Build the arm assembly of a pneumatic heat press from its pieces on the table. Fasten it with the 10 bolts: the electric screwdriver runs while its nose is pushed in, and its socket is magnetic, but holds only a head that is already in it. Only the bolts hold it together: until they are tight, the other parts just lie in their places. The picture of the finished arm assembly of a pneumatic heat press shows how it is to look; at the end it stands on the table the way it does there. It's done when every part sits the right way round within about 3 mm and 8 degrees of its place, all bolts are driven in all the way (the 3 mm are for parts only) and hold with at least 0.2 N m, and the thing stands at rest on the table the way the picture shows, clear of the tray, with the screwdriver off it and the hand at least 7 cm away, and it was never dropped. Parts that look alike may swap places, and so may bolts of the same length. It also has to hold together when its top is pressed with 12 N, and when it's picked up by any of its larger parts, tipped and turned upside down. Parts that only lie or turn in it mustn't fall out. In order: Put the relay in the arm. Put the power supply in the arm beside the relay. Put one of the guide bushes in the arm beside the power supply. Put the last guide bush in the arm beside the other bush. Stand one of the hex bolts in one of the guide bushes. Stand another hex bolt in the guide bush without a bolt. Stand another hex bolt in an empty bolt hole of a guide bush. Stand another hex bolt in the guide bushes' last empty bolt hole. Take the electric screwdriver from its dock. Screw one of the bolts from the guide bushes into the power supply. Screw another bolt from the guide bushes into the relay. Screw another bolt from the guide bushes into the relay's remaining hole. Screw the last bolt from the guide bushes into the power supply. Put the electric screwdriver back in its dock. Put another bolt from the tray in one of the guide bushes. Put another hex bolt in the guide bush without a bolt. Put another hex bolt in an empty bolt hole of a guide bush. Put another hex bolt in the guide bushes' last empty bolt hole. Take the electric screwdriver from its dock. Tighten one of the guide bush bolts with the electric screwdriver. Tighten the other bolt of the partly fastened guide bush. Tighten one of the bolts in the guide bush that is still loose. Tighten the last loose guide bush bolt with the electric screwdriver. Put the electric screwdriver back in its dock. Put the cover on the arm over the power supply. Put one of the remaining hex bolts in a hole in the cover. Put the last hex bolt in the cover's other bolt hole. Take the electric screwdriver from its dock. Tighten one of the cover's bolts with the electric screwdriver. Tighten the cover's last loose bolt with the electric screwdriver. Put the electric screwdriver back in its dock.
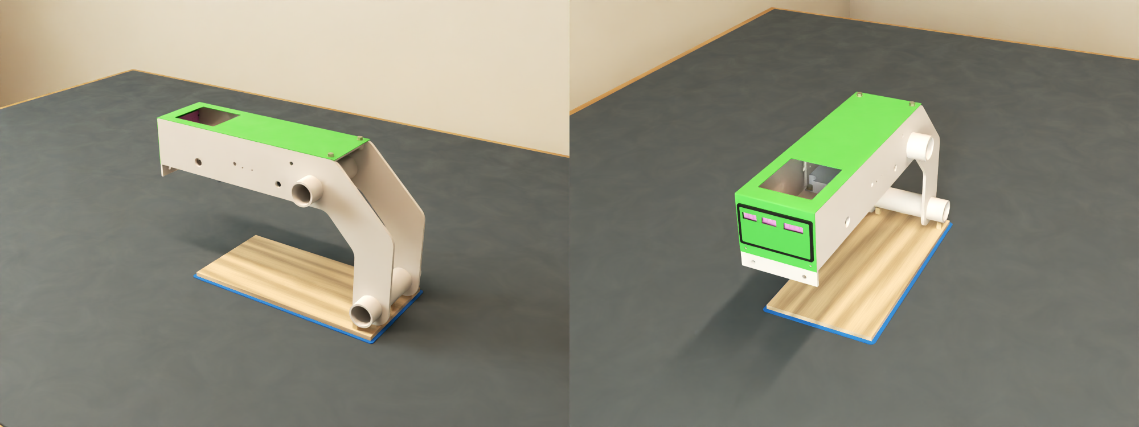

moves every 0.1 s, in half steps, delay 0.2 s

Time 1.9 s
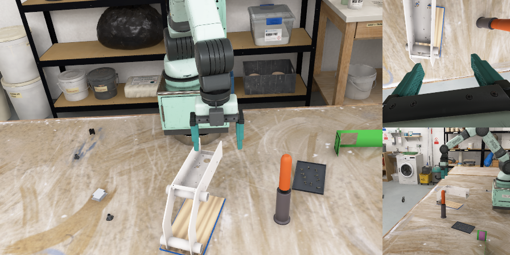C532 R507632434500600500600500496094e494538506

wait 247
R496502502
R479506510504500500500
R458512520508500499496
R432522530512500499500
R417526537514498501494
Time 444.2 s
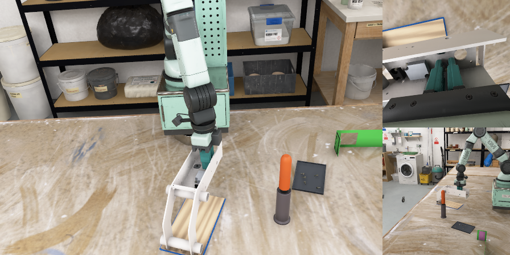C532 R500673466505600498535500594012e484541502

R500476502500500500510
R500470502
R500474500
hold
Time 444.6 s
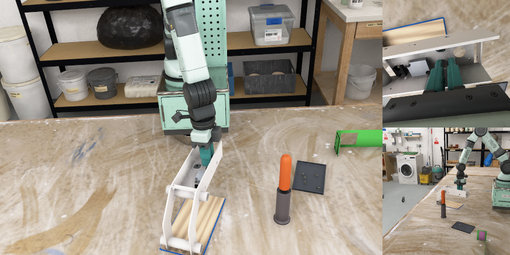C532 R500668466505600498535500594017e483539505

hold
R500500500
hold
hold
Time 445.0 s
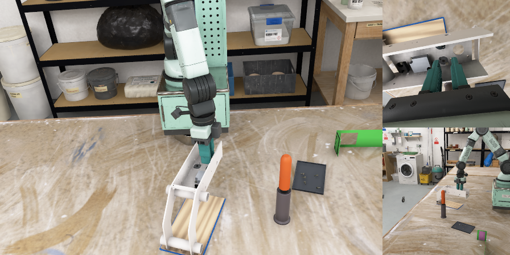C532 R500667466505600498534500594022e483538506

hold
hold
hold
hold
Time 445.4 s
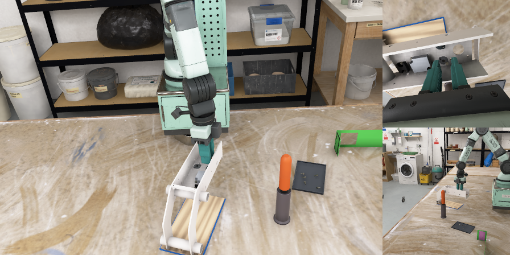C532 R500666466505600498534500594022e483538506

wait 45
R500488500
R500466498
R504448500500494502500
R510442503503482510500
R523452506506470518500
R539474511506456526500
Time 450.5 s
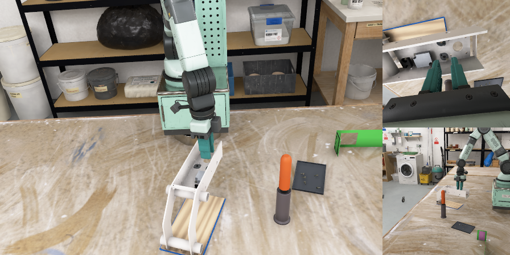C532 R501659466503600498531501595022e483533513

R555498513503448530500
R565514512501446532500
R573522510497446532500
R575528510493446531500
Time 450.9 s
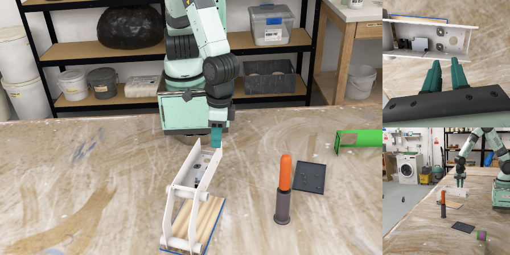C532 R510654468484599499499501600022e496534513

R581532511491446531500
R585534511489446531500
R585536511484448527504
R587540508482446526500
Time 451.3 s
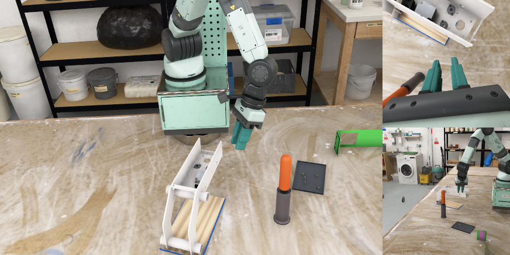C532 R527661470465592484459500591022e517540512

R591544508480444524500
R589544506476446522497
R589542506473446518500
R591546508473446516500
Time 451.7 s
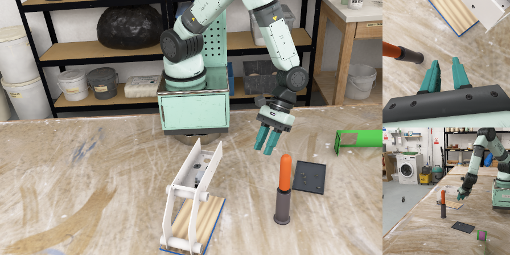C532 R545669472460581457427500568026e538551518

R587546506471448515500
R585550507469446513500
R575554506471446509500
R565558504470446505500
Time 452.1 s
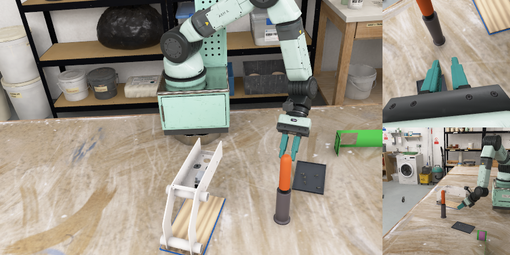C532 R565679474474564428406500534023e557566528

R545556504476458502500
R524552502486476501500
R506542499494490501500
R500528500
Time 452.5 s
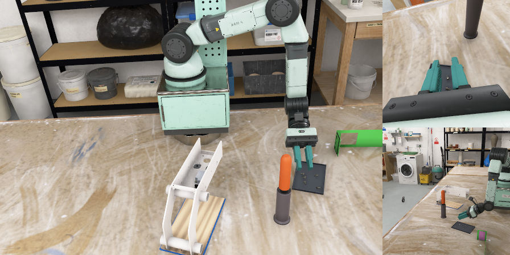C532 R577691475499549413400500501023e568584536

R498516500
R500508498
R500504498
hold
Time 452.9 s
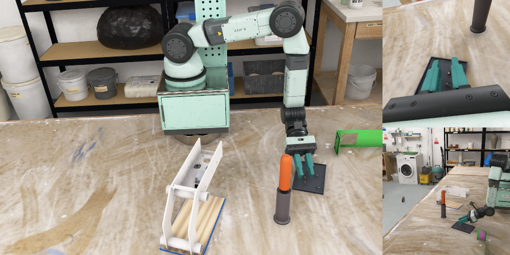C532 R577696475501547412400500498023e569588535

hold
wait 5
R500502500500502500487
R498506500500506500500
R498510498500508500500
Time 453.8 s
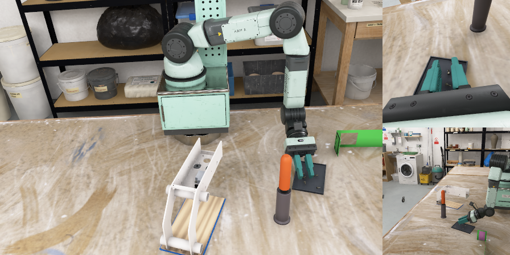C532 R577697474501547412400500499023e569588535

R498512498
R500510498
R500510500
R500508500
